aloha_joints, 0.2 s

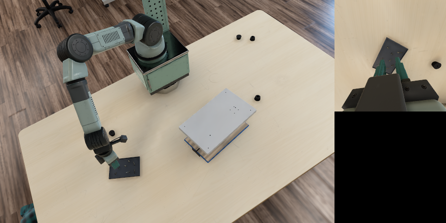R joints 73 62 38 90 -53 44 66, 354 -444 91, 1 -4 -100, -98 -21 0, 30. Camera 894 -322 1084, -53 18 -83, 49 86 -13
[1.282, 1.084, 0.658, 1.579, -0.921, 0.766, 1.154, 0.31]

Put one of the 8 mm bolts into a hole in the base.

[1.284, 1.113, 0.648, 1.594, -1.010, 0.707, 1.057, 0.20]
